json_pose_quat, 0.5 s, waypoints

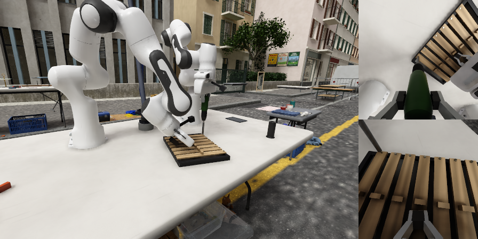R 417 6 40, 18 70 -69, 97 -25 1, 0. L 363 173 228, 0 0 -100, 31 -95 0, 38. Camera 1008 -524 355, -76 61 -25, 62 78 2
{"right": {"position": [0.417, 0.006, 0.040], "rotation": [0.240, -0.724, -0.565, -0.313], "gripper": 0.000}, "left": {"position": [0.363, 0.173, 0.228], "rotation": [0.001, 0.988, 0.157, -0.001], "gripper": 0.038}}

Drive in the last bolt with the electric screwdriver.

{"right": {"position": [0.416, 0.006, 0.036], "rotation": [0.240, -0.725, -0.566, -0.310]}, "left": {"position": [0.364, 0.174, 0.224], "rotation": [0.001, 0.987, 0.158, 0.001], "gripper": 0.028}}
